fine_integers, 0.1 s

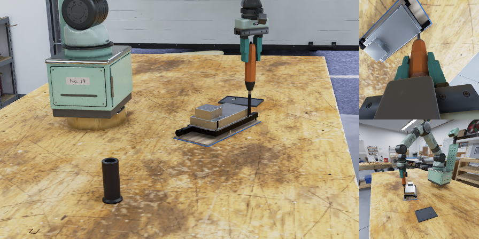R 516 14 227, -1 1 -100, 82 58 0, 32. Camera 637 -1728 570, -19 94 -30, 98 19 -2
51565,1423,22666,-14393,-27805,-56,3233

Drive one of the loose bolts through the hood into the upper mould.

51695,1580,22566,-14387,-27797,0,39
